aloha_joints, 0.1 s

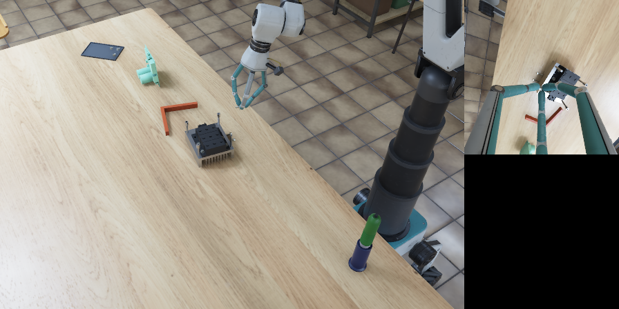R joints 34 77 -64 132 49 -71 70, 432 -346 159, 22 -5 -97, 96 -18 22, 6, tips 0 -11 199, 7 4 198, -8 5 198. Torso joints 484. Base. Camera 1102 607 1141, -39 -58 -72, -84 54 1
[0.593, 1.345, -1.122, 2.309, 0.851, -1.247, 1.225, 0.03, 0.000, -0.011, 0.199, 0.007, 0.004, 0.198, -0.008, 0.005, 0.198, 0.484, 0.000, 0.000, 0.000]

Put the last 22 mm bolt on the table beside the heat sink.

[0.592, 1.349, -1.121, 2.306, 0.854, -1.241, 1.221, 0.00, 0.000, -0.009, 0.198, 0.004, 0.002, 0.197, -0.005, 0.003, 0.197, 0.484, 0.000, 0.014, 0.000]
